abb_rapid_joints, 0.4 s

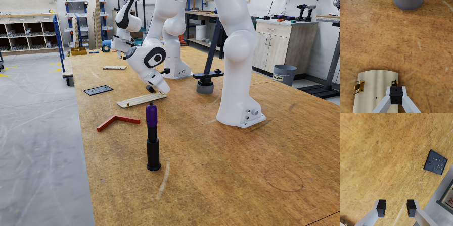R joints -1 -13 -19 167 43 28 -7, 383 -446 140, 19 34 -92, 75 56 36, 35. L joints 46 21 2 140 43 47 23, 278 22 47, -57 -13 -81, -22 98 -1, 0. Camera 692 1173 509, -33 -84 -44, -93 37 0
T_ROB_R: MoveAbsJ [-0.9,-13.0,-18.9,167.1,43.0,27.8,-6.8], vmax, fine, tool0;
T_ROB_R: g_MoveTo 34.6;
T_ROB_L: MoveAbsJ [45.9,21.2,1.9,139.8,43.0,47.4,22.7], vmax, fine, tool0;
T_ROB_L: g_MoveTo 0.0;

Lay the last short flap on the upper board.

T_ROB_R: MoveAbsJ [-6.9,-8.6,-26.7,165.9,31.2,25.9,-32.3], vmax, fine, tool0;
T_ROB_L: MoveAbsJ [45.9,22.7,2.1,139.4,43.3,46.3,22.2], vmax, fine, tool0;
T_ROB_L: g_MoveTo 0.2;
